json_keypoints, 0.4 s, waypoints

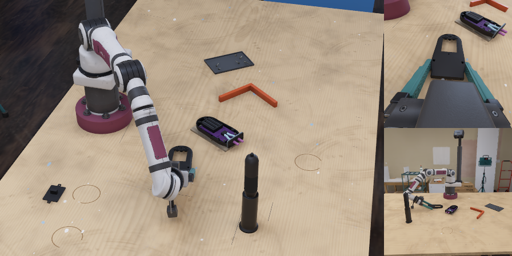R 290 -200 14, -14 83 -54, 99 17 0, 73. Camera 686 -1460 1160, -21 77 -60, 96 26 -1
{"arm": {"points": [307.5, -299.3, 78.3, 244.5, -207.4, 13.8, 336.4, -191.6, 13.8]}}

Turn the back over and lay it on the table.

{"arm": {"points": [307.7, -299.0, 79.3, 241.4, -208.8, 13.3, 339.8, -191.2, 14.1]}}
